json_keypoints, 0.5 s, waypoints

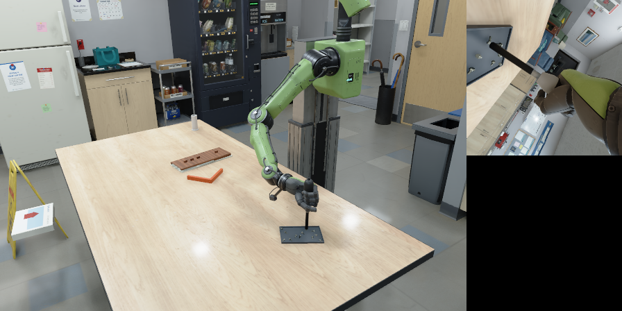R 496 -520 140, 90 -43 -7, 42 90 -5, 0, tips 35 63 103, 20 36 70, 6 35 69, -9 32 64. Base. Camera 1282 -1210 778, -82 42 -40, 47 88 -4
{"arm": {"points": [388.1, -468.9, 148.4, 492.1, -529.2, 140.6, 500.6, -511.1, 139.6], "thumb": [35.3, 62.6, 103.0], "index": [20.1, 35.9, 69.9], "middle": [5.8, 35.3, 69.3], "ring": [-9.1, 31.8, 63.8]}, "base": [0.0, 0.0, 0.000]}

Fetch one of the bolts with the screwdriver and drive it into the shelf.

{"arm": {"points": [388.7, -467.3, 145.4, 492.0, -528.6, 136.7, 500.7, -510.6, 135.9], "thumb": [34.2, 65.0, 101.6], "index": [21.7, 44.0, 56.1], "middle": [6.0, 45.3, 56.3], "ring": [-10.5, 43.8, 53.7]}, "base": [0.1, 0.0, 0.000]}
